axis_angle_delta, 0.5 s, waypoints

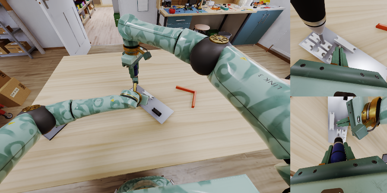R 616 -6 172, 1 0 -100, -84 55 -1, 33. L 572 -42 34, 63 -34 -70, -47 -88 0, 2. Base. Camera 178 -9 520, 62 -8 -78, -12 -99 0

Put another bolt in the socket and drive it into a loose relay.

right position: -0.1 0.0 0.1; rotation: 0.06 0.45 -0.89 0.5; gripper: 2.3
left position: 0.0 0.0 -0.4; rotation: 0.35 0.93 -0.09 0.6; gripper: 0.0
base: 0.0 0.0 0.0
